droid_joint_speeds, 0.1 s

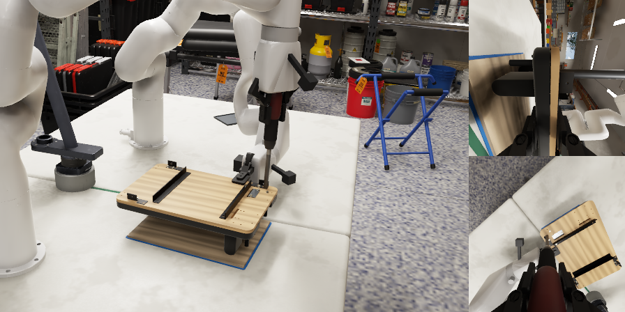R joints 15 15 23 91 -8 77 77, 509 -23 281, 0 -4 -100, -61 -79 3, 33. L joints 8 39 5 123 93 83 -72, 448 -8 85, -13 -99 -4, -1 -4 100, 24. Camera 670 -1010 610, -22 89 -40, 96 26 5

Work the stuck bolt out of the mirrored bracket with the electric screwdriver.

[-0.04, 0.08, 0.09, -0.11, -0.08, 0.14, -0.96, 1.00, 0.00, 0.00, 0.00, 0.00, 0.00, 0.00, 0.00, 0.61]
